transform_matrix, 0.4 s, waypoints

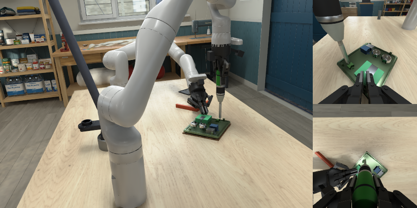R 483 51 975, 1 1 -100, 0 -100 -1, 37. L 431 115 817, 0 -84 -54, -100 0 0, 6. Camera 71 -945 1265, 12 93 -34, 99 -16 -7
right matrix: 1.000 -0.002 0.009 0.483 -0.002 -1.000 0.007 0.051 0.009 -0.008 -1.000 0.975; gripper: 0.037
left matrix: -0.002 -1.000 0.002 0.431 -0.542 -0.001 -0.840 0.115 0.840 -0.003 -0.542 0.817; gripper: 0.006

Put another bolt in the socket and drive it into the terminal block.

right matrix: 1.000 -0.002 0.009 0.483 -0.002 -1.000 0.008 0.051 0.009 -0.008 -1.000 0.971; gripper: 0.028
left matrix: -0.001 -1.000 0.001 0.430 -0.549 -0.001 -0.836 0.116 0.836 -0.001 -0.549 0.813; gripper: 0.009
